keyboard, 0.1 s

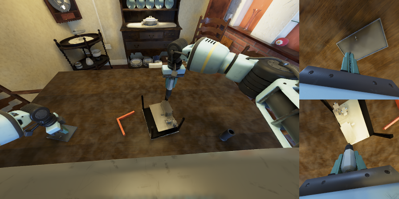R 121 397 444, 0 100 -2, -100 0 -6, 33. L -511 588 245, 0 100 0, -61 0 80, 2. Base. Camera 633, 0 76 64, 100 0 0

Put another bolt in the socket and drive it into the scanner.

R> x10 L> x2
